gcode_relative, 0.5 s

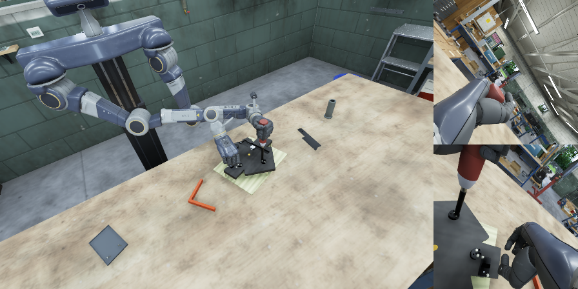R 454 294 118, -1 0 -100, 100 0 -1, 1, tips 17 35 106, 18 59 107, 7 44 74, -10 40 66, -21 39 60. L 517 380 286, 46 -87 17, -87 -48 -10, 0, tips 36 -63 103, 20 -35 71, 5 -34 70, -9 -31 65, -22 -30 62. Base. Camera 1007 -14 829, -67 30 -68, 51 85 -12

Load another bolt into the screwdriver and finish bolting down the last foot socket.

T1 G91 G1 X0.0 Y0.0 Z0.0 A0.0 B0.0 C0.0 S1.6
T2 G91 G1 X0.0 Y-0.5 Z-3.5 A0.0 B0.3 C0.0 S0.5
